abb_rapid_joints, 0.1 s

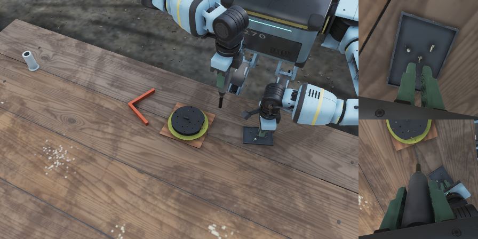R joints 147 18 -91 89 -65 98 166, 481 -45 325, 0 0 -100, -100 6 0, 31. L joints 108 34 -94 119 76 -86 20, 409 110 30, 0 0 -100, -92 -40 0, 9. Torso joints 363. Base. Camera 1141 148 1068, -51 -27 -82, -44 90 -3
T_ROB_R: MoveAbsJ [146.7,17.8,-90.9,88.7,-64.8,97.7,165.9], vmax, fine, tool0;
T_ROB_R: g_MoveTo 31.0;
T_ROB_L: MoveAbsJ [107.7,33.8,-93.8,118.7,75.8,-85.6,19.6], vmax, fine, tool0;
T_ROB_L: g_MoveTo 9.3;
Set_torso [363.4];
Set_base [0.0,0.0,0.0];

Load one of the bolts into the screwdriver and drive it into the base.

T_ROB_R: MoveAbsJ [146.7,17.0,-90.7,88.0,-64.6,97.6,166.0], vmax, fine, tool0;
T_ROB_R: g_MoveTo 0.5;
T_ROB_L: MoveAbsJ [107.7,33.9,-93.8,118.8,75.8,-85.6,19.6], vmax, fine, tool0;
T_ROB_L: g_MoveTo 9.7;
